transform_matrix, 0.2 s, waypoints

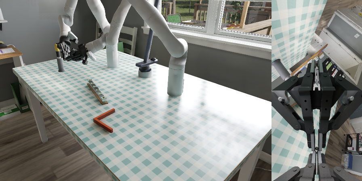R 471 -282 939, 40 64 -66, 66 29 69, 2. L 456 -240 935, 70 -59 -41, 66 30 69, 6. Camera 981 1032 1339, -59 -68 -44, -76 65 -1
right matrix: -0.630 0.663 0.404 0.471 0.714 0.290 0.637 -0.282 0.305 0.690 -0.656 0.939; gripper: 0.002
left matrix: 0.279 0.659 0.698 0.456 0.751 0.303 -0.586 -0.240 -0.598 0.688 -0.411 0.935; gripper: 0.006

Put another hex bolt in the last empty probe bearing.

right matrix: -0.630 0.663 0.404 0.471 0.714 0.290 0.637 -0.282 0.305 0.690 -0.657 0.938; gripper: 0.016
left matrix: 0.279 0.659 0.699 0.456 0.751 0.304 -0.586 -0.240 -0.598 0.688 -0.410 0.935; gripper: 0.000
